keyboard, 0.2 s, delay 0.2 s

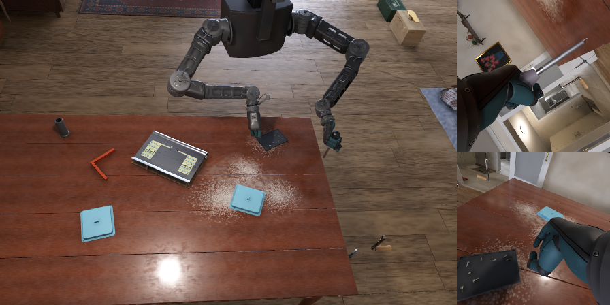R 265 1326 1108, 28 96 -1, -4 0 -100, 3, tips 17 34 107, 18 61 108, 6 43 74, -10 40 66. L 625 1188 938, 74 7 -66, 67 -8 74, 0, tips 36 -63 103, 20 -35 71, 5 -33 71, -9 -30 65. Base. Camera 1419, 6 80 59, 100 -8 0

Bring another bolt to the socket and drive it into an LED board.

R> x1 B 0 0 -5.2
